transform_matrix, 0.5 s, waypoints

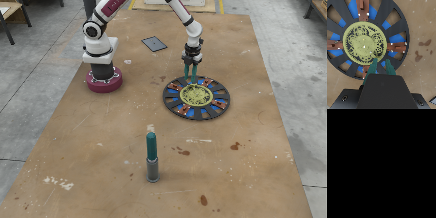R 410 -4 821, -1 1 -100, -87 49 2, 24. Camera 385 -996 1563, -7 72 -69, 100 10 0
matrix: -0.488 -0.873 -0.012 0.410 -0.873 0.488 0.010 -0.004 -0.002 0.016 -1.000 0.821; gripper: 0.024

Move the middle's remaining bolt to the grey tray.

matrix: -0.641 -0.767 -0.008 0.430 -0.767 0.641 -0.002 -0.039 0.006 0.005 -1.000 0.811
